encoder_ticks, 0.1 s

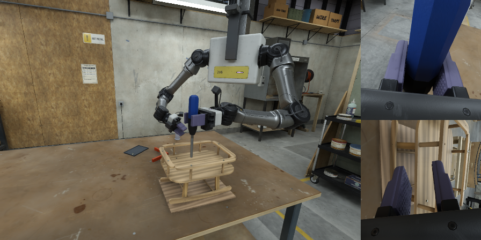R joints 8 44 -37 104 100 -55 20, 372 -155 216, -1 88 -47, 14 47 87, 28. L joints 35 22 -52 91 -30 -24 -111, 652 47 374, 90 -43 -1, -43 -90 0, 32. Torso joints 539. Base. Camera 1154 319 519, -82 -51 -25, -54 84 3
2143,2551,1622,3229,3191,1419,2274,28,2449,2293,1461,3082,1703,1777,786,32,539,0,0,2048

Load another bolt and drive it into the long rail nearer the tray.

2162,2591,1604,3205,3128,1376,2159,28,2449,2293,1461,3083,1703,1777,786,20,540,0,0,2048
